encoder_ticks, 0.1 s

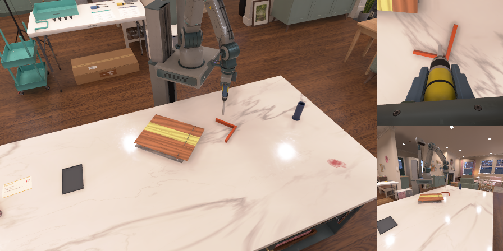R joints 55 17 17 126 -8 38 -43, 361 -250 265, 0 0 -100, -18 98 0, 32. Torso joints 599. Base. Camera 631 -1258 1047, -30 64 -70, 91 42 -1
2671,2246,2239,3477,1958,2476,1561,32,599,0,0,2048

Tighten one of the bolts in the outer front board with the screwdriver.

2739,2237,2213,3498,1972,2462,1498,22,599,0,0,2048
